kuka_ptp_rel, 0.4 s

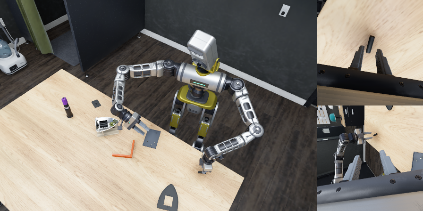R joints 84 64 -88 86 147 -65 -2, 487 -211 1035, 8 87 -48, 17 -49 -86, 44. L joints 70 38 -88 87 75 -79 -22, 478 186 816, 0 -1 -100, 95 32 0, 28. Torso joints 416. Base. Camera 1229 82 2222, -62 -19 -76, -34 94 5

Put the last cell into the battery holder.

L: GRIP(25.0)
